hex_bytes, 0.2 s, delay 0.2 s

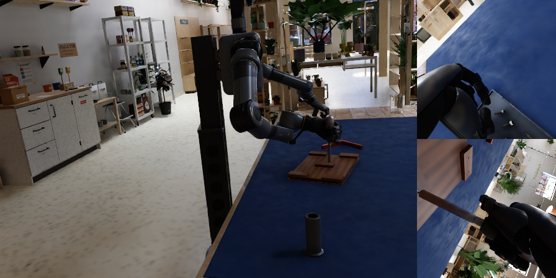R 485 433 1445, 58 32 -75, 78 5 62, 0, tips 66 96 78, 24 37 81, 6 31 72, -12 27 66. L 617 544 2174, 0 100 0, -88 1 47, 0, tips 17 -37 107, 25 -56 108, 6 -44 75, -13 -40 67. Base. Camera 576, -3 25 97, 99 11 0

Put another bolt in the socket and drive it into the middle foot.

800800800800800800FFF80080080080080080080080080080080080080180581B800800800FFF800800800800800800800800800800800800800800800
